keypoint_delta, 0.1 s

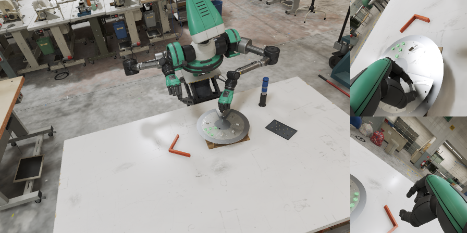R -75 793 1057, 11 91 -40, 24 -42 -88, 18, tips 15 24 124, 15 70 125, 6 43 74, -10 40 66, -21 39 60. L 173 987 1149, 1 100 0, 56 -1 83, 6, tips 15 -30 124, 16 -57 126, 7 -45 63, -10 -43 56, -22 -42 51. Base. Camera 1064, -8 66 75, 99 13 0

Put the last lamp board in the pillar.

R500500501501497495499501503t500501500i500499500m500501500r500500500l500500500 L501502501496500493503499504t502488496i501510497m500500500r499500500l501501500 B500500500
